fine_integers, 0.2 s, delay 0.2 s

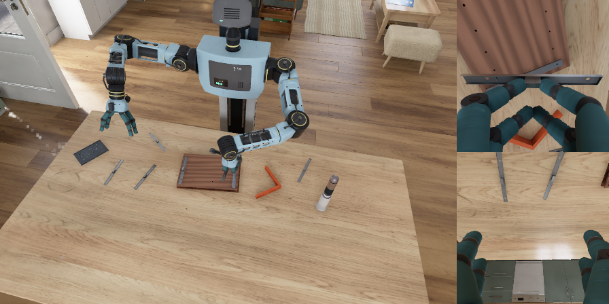R 485 -394 285, 46 0 -89, 0 100 0, 112, tips 19 -66 131, 19 66 131, -19 66 131, -19 -66 131. L 438 85 118, -33 3 -94, -93 15 33, 13, tips 18 14 131, 19 -15 131, -19 -6 130, -19 6 130. Base. Camera 1211 247 1166, -62 -15 -77, -22 97 -1
48495,-39445,28504,6,26580,22,11170,1856,-6590,13114,1857,6580,13117,-1857,6577,13119,-1857,-6576,13119,43828,8547,11761,18759,-21915,-3575,1269,1838,1428,13111,1857,-1461,13079,-1857,-579,13008,-1857,602,13007,0,0,0

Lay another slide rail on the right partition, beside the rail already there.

48485,-39470,28499,-7,26581,43,11170,1856,-6583,13116,1857,6567,13122,-1857,6567,13122,-1857,-6567,13122,49795,2350,11969,24727,-22190,-5389,0,1838,830,12853,1857,-412,12700,-1857,202,12639,-1857,-179,12638,9,12,5
